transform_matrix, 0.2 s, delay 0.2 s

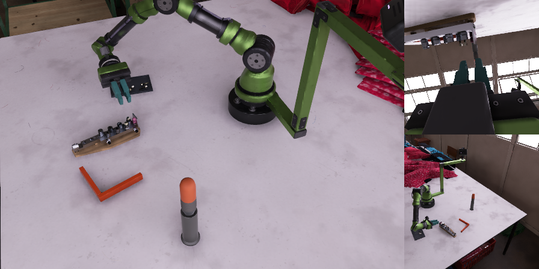R 409 -92 94, -8 95 -31, -100 -9 -3, 15. Camera 510 875 858, -25 -67 -70, -93 35 -1
matrix: 0.054 -0.995 -0.081 0.409 -0.303 -0.094 0.948 -0.092 -0.951 -0.027 -0.307 0.094; gripper: 0.015

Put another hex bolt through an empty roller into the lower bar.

matrix: -0.083 -0.988 0.127 0.389 -0.638 0.151 0.755 -0.144 -0.765 -0.018 -0.643 0.095; gripper: 0.012
